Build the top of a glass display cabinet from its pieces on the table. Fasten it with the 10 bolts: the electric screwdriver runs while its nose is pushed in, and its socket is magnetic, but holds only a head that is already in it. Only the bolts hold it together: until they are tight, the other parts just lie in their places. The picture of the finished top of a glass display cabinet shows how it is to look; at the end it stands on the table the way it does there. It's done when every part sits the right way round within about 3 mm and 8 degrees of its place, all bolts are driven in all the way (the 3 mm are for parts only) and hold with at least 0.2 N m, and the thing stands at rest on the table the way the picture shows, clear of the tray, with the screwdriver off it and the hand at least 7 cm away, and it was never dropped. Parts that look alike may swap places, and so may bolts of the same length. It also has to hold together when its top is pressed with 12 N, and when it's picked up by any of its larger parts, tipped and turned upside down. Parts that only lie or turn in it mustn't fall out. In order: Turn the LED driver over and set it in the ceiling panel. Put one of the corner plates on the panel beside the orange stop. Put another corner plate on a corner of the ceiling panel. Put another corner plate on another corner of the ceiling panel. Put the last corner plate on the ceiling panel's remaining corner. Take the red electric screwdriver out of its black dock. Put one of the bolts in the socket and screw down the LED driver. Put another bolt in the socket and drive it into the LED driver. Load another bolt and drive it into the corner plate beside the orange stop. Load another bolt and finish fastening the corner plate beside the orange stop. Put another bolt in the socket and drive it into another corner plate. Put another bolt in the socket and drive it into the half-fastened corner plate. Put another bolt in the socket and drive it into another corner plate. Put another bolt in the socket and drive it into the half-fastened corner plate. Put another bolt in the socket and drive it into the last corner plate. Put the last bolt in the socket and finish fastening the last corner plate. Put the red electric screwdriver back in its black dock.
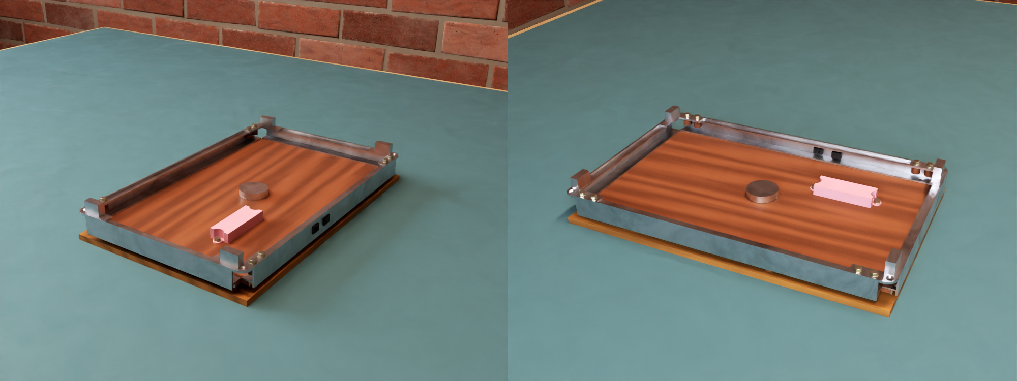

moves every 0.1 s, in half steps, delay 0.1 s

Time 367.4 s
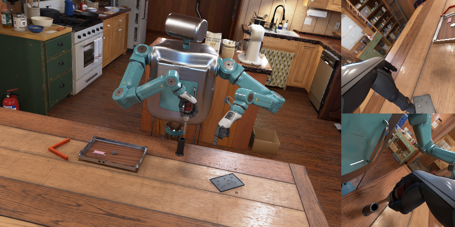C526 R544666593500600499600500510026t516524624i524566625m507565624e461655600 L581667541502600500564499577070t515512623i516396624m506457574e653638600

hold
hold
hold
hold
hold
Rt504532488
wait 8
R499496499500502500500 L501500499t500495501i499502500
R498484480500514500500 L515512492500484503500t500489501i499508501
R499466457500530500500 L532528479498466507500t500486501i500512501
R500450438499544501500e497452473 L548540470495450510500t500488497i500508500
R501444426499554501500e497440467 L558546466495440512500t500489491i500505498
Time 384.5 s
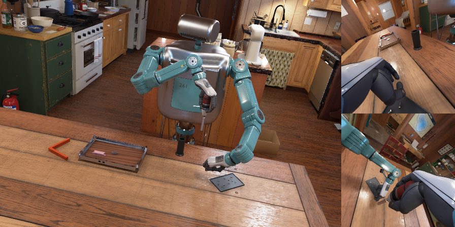C526 R564641561497600499571501430026t515525624i523566625m505565624e486629592 L584718546504594534600499492002t517466606i518440608m506457574e632659587

B513545500
B511537500
B508528500
B505519500
B503510500
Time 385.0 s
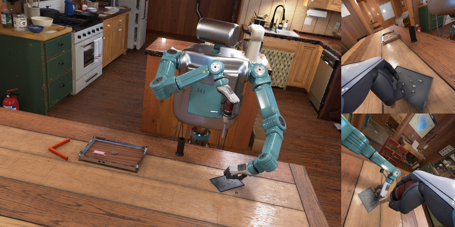C526 R586641550497600499571501430026t515525624i523566625m505565624e508629581 L606718535503594534600499491002t517466606i518440608m506457574e654659577

hold
hold
hold
hold
hold
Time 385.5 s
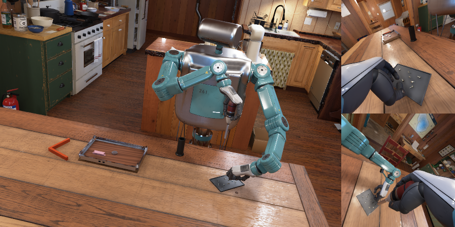C526 R588641549497600499571501430026t515525624i523566625m505565624e510629580 L608718534504594534600499491002t517466606i518440608m506457574e656659576

hold
hold
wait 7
Rm501486494
hold
Rm500487494
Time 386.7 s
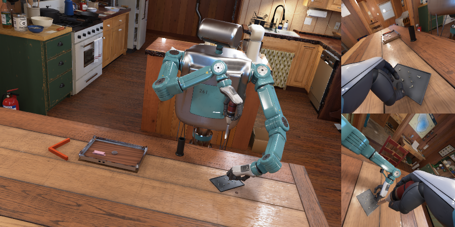C526 R588641549497600499571501430026t515525624i524566625m507565624e510629580 L609718534504594534600499491002t517466606i518440608m506457574e656659575

hold
hold
L504508502
L508518503
L511524506
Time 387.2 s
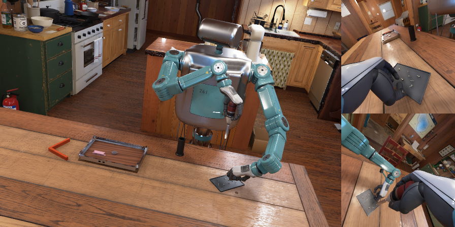C526 R588641549497600499571501430026t515525624i524566625m506565624e510629580 L609719534504594534600499491002t517466606i518440608m506457574e656660576

L510524505
L506516503499500499500
L501506501
hold
hold
hold
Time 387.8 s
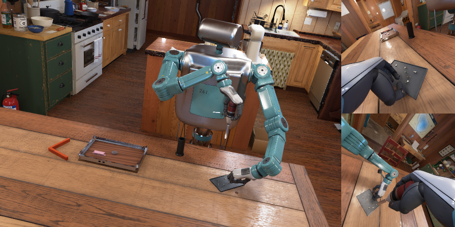C526 R588641549497600499571501430026t515525624i524566625m506565624e510629580 L611723535504594533600499491002t517466606i518440608m506457574e656661577

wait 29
Rt504531489
hold
hold
hold
hold
hold
hold
hold
hold
hold
hold
hold
hold
hold
hold
hold
hold
hold
hold
L496492496500488500500t500495500i500505500
L488478489503464500500
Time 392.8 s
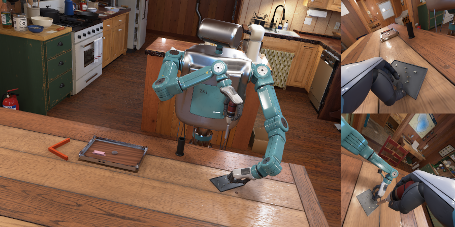C526 R588641549497600499571501430026t516525624i524566625m506565624e510629580 L611723535504594533600499491002t517466606i518440608m506457574e656661577

L481472485503440500500i501505500
L477476483503426500500i501505499
L475490485500422500500
L475506485499424501500t500498500i500503500
L477516486497430503500t500497500
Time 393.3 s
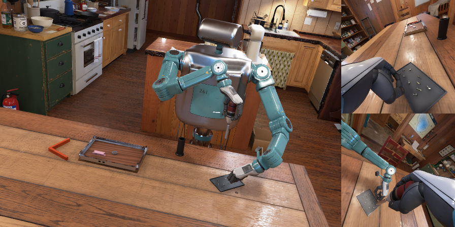C526 R588641549498600499571501430026t516525624i524566625m506565624e510629580 L605718531488594532591498542000t518461606i519447608m506457574e667665585

L481526491496440504500t500496500
L485524495494458503500t500499499i500502499
Ri497486496 L492514500496480501500t501497497i501505497m500500497
L497504500500494500500
Lt501497498m500500497
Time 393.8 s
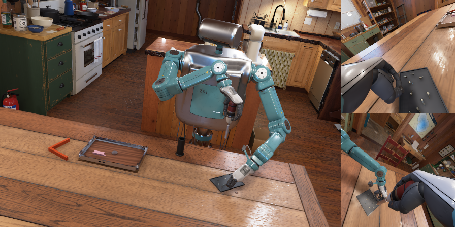C526 R588641549497600499571501430026t516525624i523566625m506565624e510629580 L600723529474594520563501578000t517460606i519448608m506457574e670671595

Rt503531488 L500500500500500500500m500500497
Lm500500497
Lm500500497
Rt502531489 Lm500500497
Lm500500497
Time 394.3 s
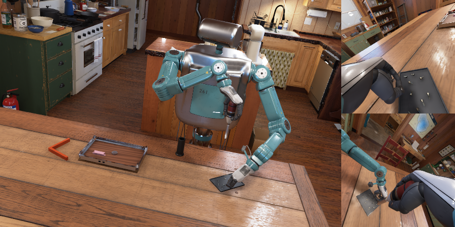C526 R588641549497600499571501430026t516525624i522567625m506565624e510629580 L600723529473594520563501578000t518460606i519449608m507457568e670671595

hold
Lm500499498
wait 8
Rt502531489
hold
hold
hold
hold
Rt502531489
hold
hold
hold
hold
hold
Rt502531489
hold
hold
hold
